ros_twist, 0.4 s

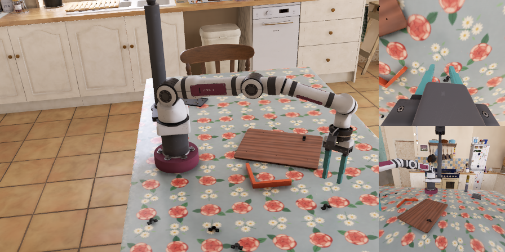R 502 -261 57, -11 -12 -99, 71 -70 1, 37. Camera 45 -1306 819, 1 89 -46, 100 -4 -7

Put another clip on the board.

twist: {linear: {x: -0.082, y: -0.161, z: -0.033}, angular: {x: 0.19, y: -0.28, z: -0.96}}
gripper: {position: 0.037}
